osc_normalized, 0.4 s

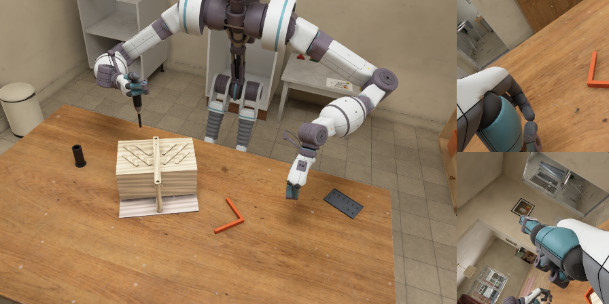R 527 -167 439, -28 95 10, 96 28 3, 0, tips 86 116 98, 32 54 87, 7 46 74. L 589 417 133, 0 0 -100, -100 -1 0, 0, tips 24 -47 133, 27 -70 135, 9 -54 92. Base. Camera 1587 381 1150, -74 -17 -65, -29 95 8

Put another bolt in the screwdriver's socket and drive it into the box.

[0.000, -0.001, -0.003, 0.000, 0.000, 0.000, 1.00, 0.000, 0.000, 0.000, 0.000, 0.000, 0.000, 0.000, 0.000, 0.000, 0.090, -0.150, -0.224, -0.052, -0.028, 0.235, 1.00, 0.000, 0.000, 0.000, 0.000, 0.000, 0.000, 0.000, 0.000, 0.000, 0.000, 0.000, 0.000]
